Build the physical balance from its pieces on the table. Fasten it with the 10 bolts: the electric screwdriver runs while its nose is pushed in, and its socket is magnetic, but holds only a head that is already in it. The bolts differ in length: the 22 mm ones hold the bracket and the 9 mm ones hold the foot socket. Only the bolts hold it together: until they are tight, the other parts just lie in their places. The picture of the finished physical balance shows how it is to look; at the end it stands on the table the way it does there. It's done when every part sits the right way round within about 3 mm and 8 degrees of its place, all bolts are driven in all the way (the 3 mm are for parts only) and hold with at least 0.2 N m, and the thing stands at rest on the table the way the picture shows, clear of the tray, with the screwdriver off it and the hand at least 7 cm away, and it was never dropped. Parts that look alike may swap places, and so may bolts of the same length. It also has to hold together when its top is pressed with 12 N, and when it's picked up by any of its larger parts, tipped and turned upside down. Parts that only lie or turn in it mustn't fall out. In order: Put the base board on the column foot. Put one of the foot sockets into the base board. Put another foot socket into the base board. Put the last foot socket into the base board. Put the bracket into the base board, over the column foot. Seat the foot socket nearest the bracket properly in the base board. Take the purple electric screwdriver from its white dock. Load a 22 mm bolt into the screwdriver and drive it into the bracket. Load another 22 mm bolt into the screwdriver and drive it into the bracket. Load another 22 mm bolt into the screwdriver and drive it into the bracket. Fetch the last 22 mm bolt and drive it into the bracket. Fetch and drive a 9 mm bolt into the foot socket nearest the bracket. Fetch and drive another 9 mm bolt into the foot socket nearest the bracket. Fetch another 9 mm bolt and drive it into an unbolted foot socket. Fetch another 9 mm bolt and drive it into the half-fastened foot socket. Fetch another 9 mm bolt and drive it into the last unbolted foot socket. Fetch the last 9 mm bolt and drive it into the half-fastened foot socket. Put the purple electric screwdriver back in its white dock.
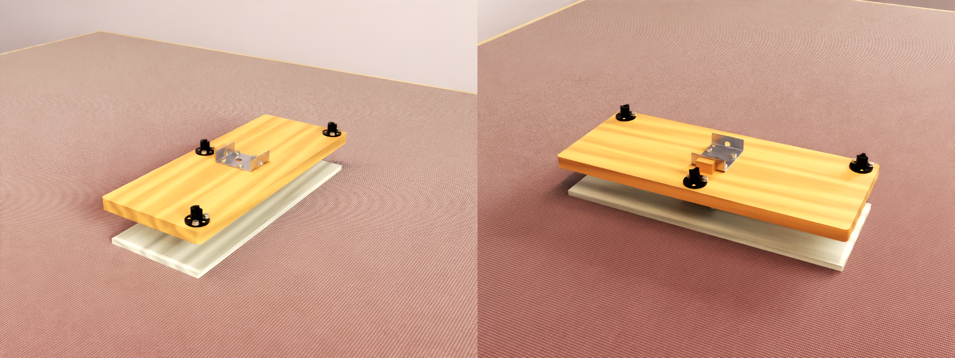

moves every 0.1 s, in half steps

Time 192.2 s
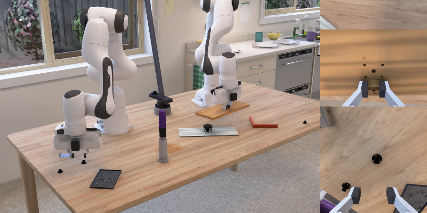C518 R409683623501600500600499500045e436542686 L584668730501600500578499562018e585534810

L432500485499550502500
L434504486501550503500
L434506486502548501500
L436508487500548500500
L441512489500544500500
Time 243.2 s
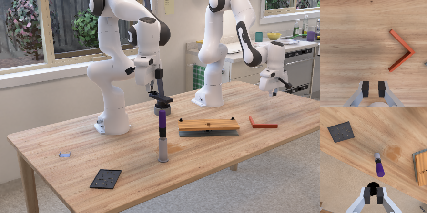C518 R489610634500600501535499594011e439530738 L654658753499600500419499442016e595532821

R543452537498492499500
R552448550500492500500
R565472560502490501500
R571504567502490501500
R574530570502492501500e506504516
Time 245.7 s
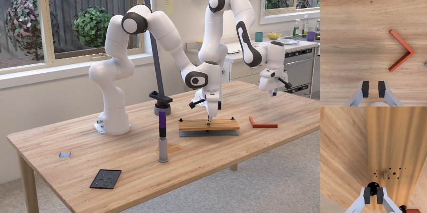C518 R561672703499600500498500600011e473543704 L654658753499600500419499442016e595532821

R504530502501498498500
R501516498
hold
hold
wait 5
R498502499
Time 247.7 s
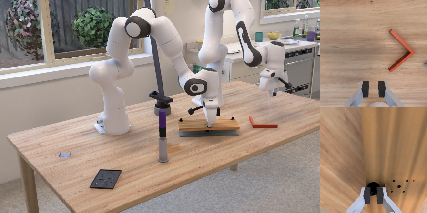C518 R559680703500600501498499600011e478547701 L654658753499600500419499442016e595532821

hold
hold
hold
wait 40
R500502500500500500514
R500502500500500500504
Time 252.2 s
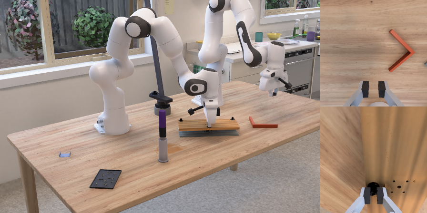C518 R559680703500600501498499600013e478547701 L654658753499600500419499442016e595532821

hold
hold
hold
hold
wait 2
R500498500
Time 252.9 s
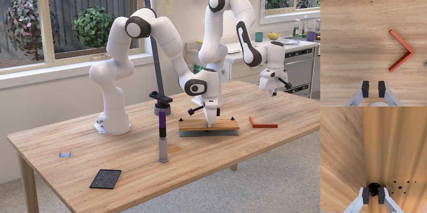C518 R559680703500600501498499600015e478548701 L654658753499600500419499442016e595532821

R494484493
R487466485500502500500
R475442472500510500500
R465426460500516500530
R457418448500520500500
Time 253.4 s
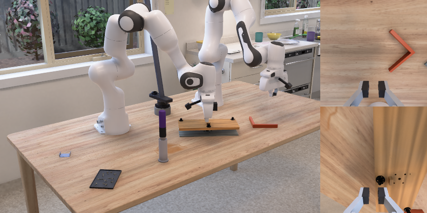C518 R555669698501600500504500600015e468540706 L654658753499600500419499442016e595532821

R451422443499522502500
R446426443501522503500
R445428447501522503500
R445430443499524502500
R446430439499524502500
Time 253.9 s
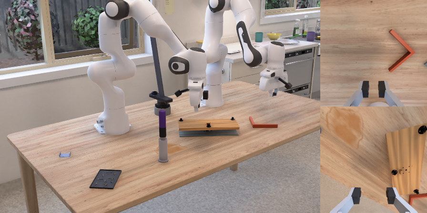C518 R541649683501600501524499597045e453532725 L654658753499600500419499442016e595532821

R444428438500522500500
R444426438500522500500
R444428438499522502500
R445432436501522503500e482502540
R443434435501522503500
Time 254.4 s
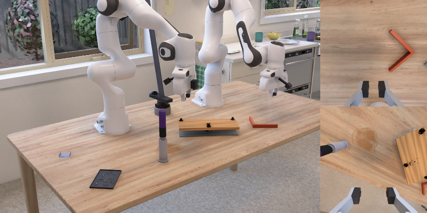C518 R526631667501600501543499590045e445531739 L654658753499600500419499442016e595532821

R441436435499524502500
R440440432499524502500
R439446429500522500500
R436454423500522500500
R430462421501522503500
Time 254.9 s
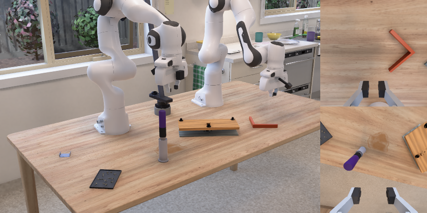C518 R510616649501600500561499580045e442531742 L654658753499600500419499442016e595532821

R426472419501524503500
R426480419500522500500
R426490421500522500500
R427500422499522502500
R436524428499522502500
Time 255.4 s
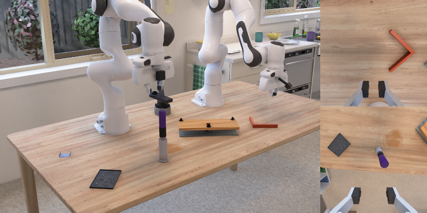C518 R491611628501600501576499565045e443530733 L654658753499600500419499442016e595532821

R445550436500522500500
R452562455500522500500
R454556475497522501500
R442526498497522501500
R422498513498522499500
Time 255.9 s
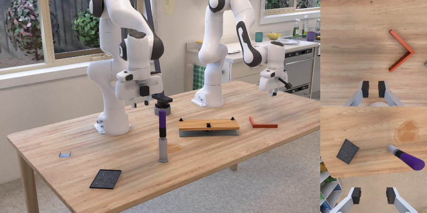C518 R476624618500600501588499548045e442530724 L654658753499600500419499442016e595532821

R409498523498522499500
R404524530500522500500 L500500500
R406544530500522500500
R408548529499522502500e501500518
R411552528501522503500
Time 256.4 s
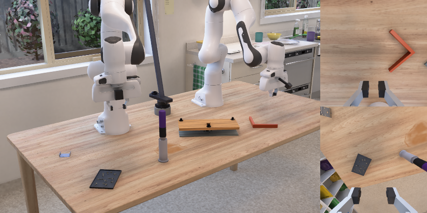C518 R452630625501600500596499529045e440530733 L654658753499600500419499442016e595532821

R412554526499522502500
R414558525500522500500
R414560525500522500500
R414560525500522500500
R412562526499522502500
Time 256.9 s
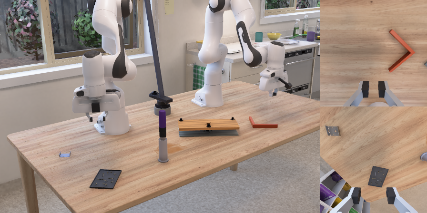C518 R429645631502600500600498509045e438530730 L654658753499600500419499442016e595532821

R414560527501522503500
R414558525502522501500
R415558524500522500500
R414560525499522502500
R412558525499522502500
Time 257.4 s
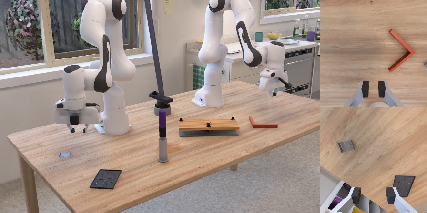C518 R406661638501600500599499489045e432531718 L654658753499600500419499442016e595532821

R412558526499522502500
R412558526499522502500
R415558524499522502500
R428556520499520502500
R442552518500516500500
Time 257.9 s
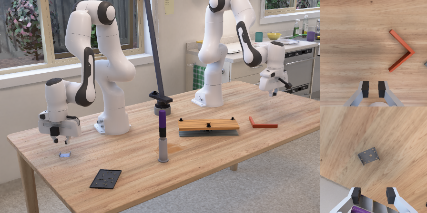C518 R383676645501600500595499469045e421536703 L654658753499600500419499442016e595532821

R463542510499510502500
R481534504
R494518499
R498506499500500500500
R501500498
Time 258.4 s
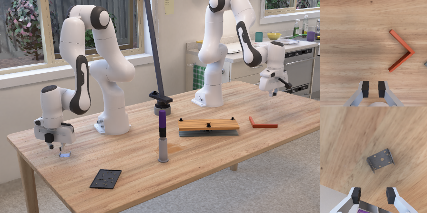C518 R378683646501600500594499465045e416539696 L654658753499600500419499442016e595532820

hold
hold
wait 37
R500500500500500500471
R502504505500492500500
R501508513500482500500
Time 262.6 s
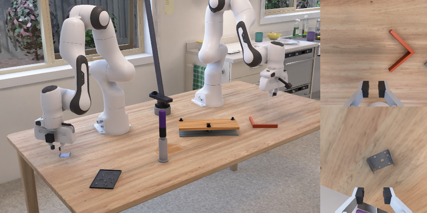C518 R378684647501600500595499469026e416540696 L654658753499600500419499442016e595532820

R502514525500466500500
R501520531500454500500
R502528529500452500500
R502532521500458500500
R501530512500472500500
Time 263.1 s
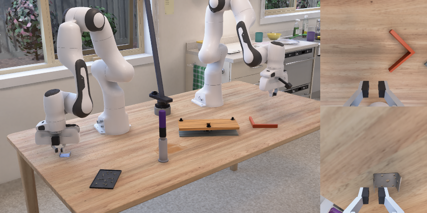C518 R379690654501600501600499507016e411542695 L654658753499600500419499442016e595532820

R500526504
R500518500
R500512500500502500484
R501506498
hold
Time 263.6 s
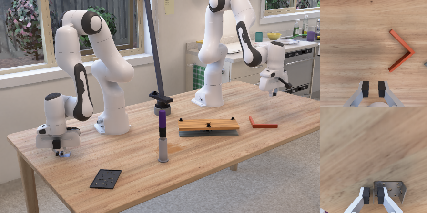C518 R379694654501600501600499509006e408545692 L654658753499600500419499442016e595532820

R500500500
hold
hold
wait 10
R503494499
R507484499
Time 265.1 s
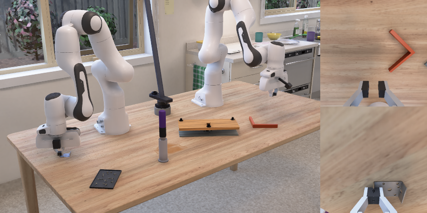C518 R379693654501600501600499509000e409544692 L654658753499600500419499442016e595532821

R518464493500490500500
R532444488500480500500
R549428483500468500500
R564422480500458500500
R576424477500452500500
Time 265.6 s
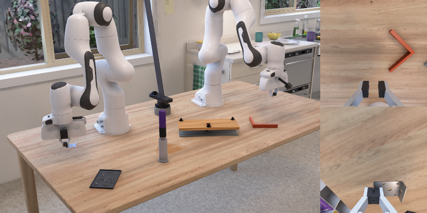C518 R389679650500600500595500530000e421535705 L654658753499600500419499442016e595532821

R580430477500452500500
R583434476501452498500
R584438474501452498500
R585438472500452500500
R584438474500452500500e547496558
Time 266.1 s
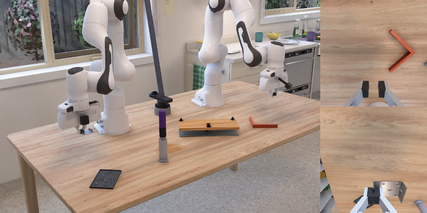C518 R411661644500600500573500568000e436530723 L654658753499600500419499442016e595532821

R584436474501452498500
R582436473501452498500
R583434471501452498500
R585434472500450500500
R585434472500450500500
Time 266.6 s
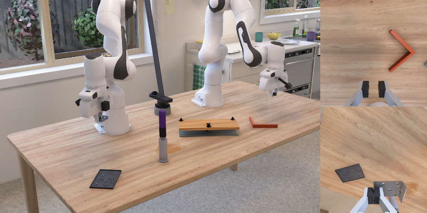C518 R432644637500600500536500593000e443530736 L654658753499600500419499442016e595532821

R586434473501452498500
R586436475501452498500
R586438475500452500500
R585438472500452500500
R585436470501452498500
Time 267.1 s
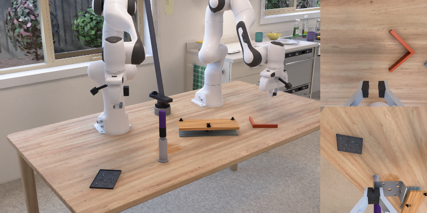C518 R455628631499600500492500600000e443530740 L654658753499600500419499442016e595532820

R583436471501452498500
R585438472500452500500
R589456472500454500500
R592480471501454498500
R583524476501452498500
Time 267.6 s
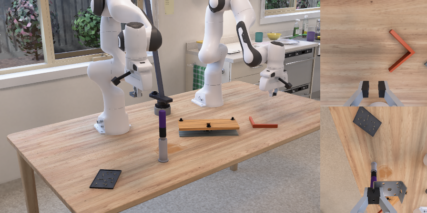C518 R477615623499600500450500587000e442530732 L654658753499600500419499442016e595532820

R568560480500452500500
R549534498500454500500
R535466520498454499500
R534422541496452498500e501498562
R541432560500452500500
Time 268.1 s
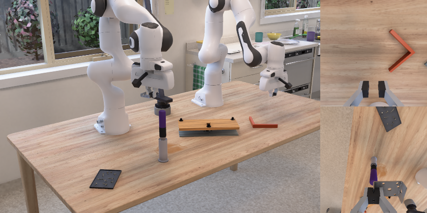C518 R491613625499600499417500556000e443530730 L654658753499600500419499442016e595532821

R550462575502454501500
R557488582502454501500 L500500500
R558512587502454501500
R557524589500454500500
R555532588500452500500
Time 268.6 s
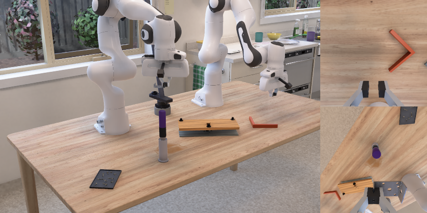C518 R505611646499600498401499516000e441531744 L654659753499600500419499442016e595532820

R555536583500452500500e493504525
R554542581502454501500
R555546579502454501500
R553554578502452501500
R551558577500452500500
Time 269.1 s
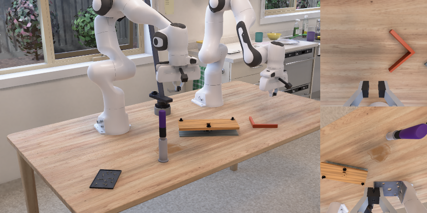C518 R520622668499600498404498471000e439531746 L654659753499600500419499442016e595532820

R549564577500454500500
R547566571501454498500
R548566569501452498500
R551564568500452500500
R552564571500452500500
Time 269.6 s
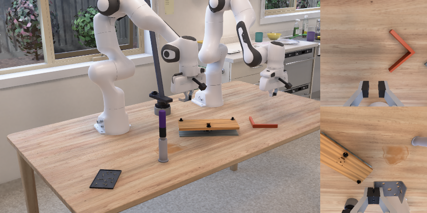C518 R533639687499600498426498433000e444530739 L654658753499600500419499442016e595532821

R551562573500454500500
R552562571500454500500
R553564572500452500500
R552566571501452498500
R552564571501452498500
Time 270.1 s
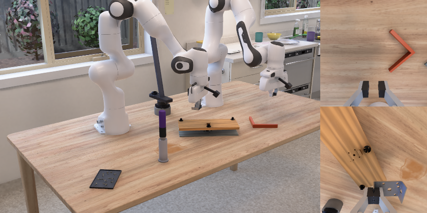C518 R545655704499600497458497409000e457533724 L654658753499600500419499442016e595532821

R551562568500454500500
R550560570502456501500
R538556556503462499500e563538447
R525550537501472498500
R514542517501484498500
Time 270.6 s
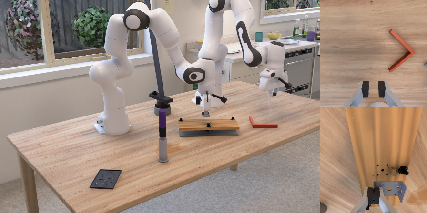C518 R557671721499600497499497400000e474542710 L654658753499600500419499442016e595532821

R506534507 L500500500
R501520498501500498500
hold
hold
hold
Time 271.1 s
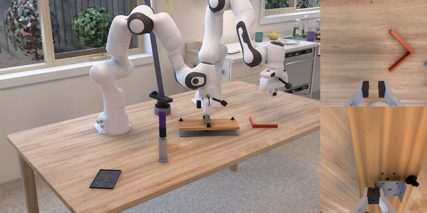C518 R558676722500600497501497400000e477544708 L654658753499600500419499442016e595532821

hold
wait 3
R506508501
R511518500500502500500
R509520500
R504512500
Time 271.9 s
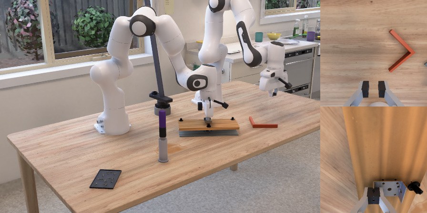C518 R560679722500600498500498400000e480546707 L654658753499600500419499442016e595532820

R500506500
R499504497498500499500
R499506497
R498506499
hold
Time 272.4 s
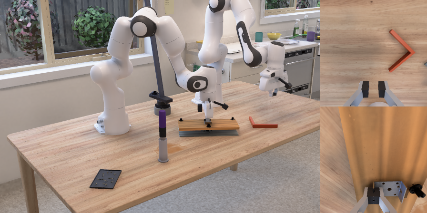C518 R559681722500600497500497400000e481547707 L654658753499600500419499442016e595532820

R500504500
hold
hold
hold
hold
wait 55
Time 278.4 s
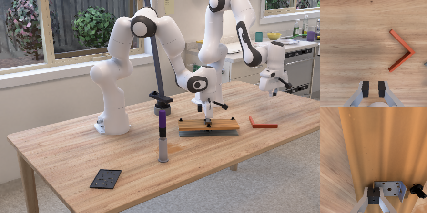C518 R559681722500600497500497400000e481547706 L654658753499600500419499442016e595532821

hold
hold
hold
hold
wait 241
R500502500500500500514
